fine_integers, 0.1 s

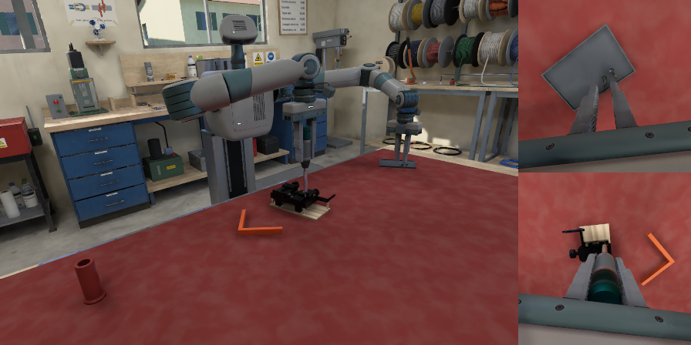R 595 -111 202, -1 0 -100, 0 -100 0, 34. L 552 493 39, 0 0 -100, 99 13 0, 22. Base. Camera 1245 -705 481, -79 51 -35, 57 82 -7
59507,-11114,20167,31391,-58,-114,3359,55205,49336,3879,-20716,-23579,29,2162,0,0,0

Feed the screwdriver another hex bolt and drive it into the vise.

59522,-11110,20262,31391,-60,-100,0,55172,49327,3895,-20732,-23567,32,2162,5,0,0
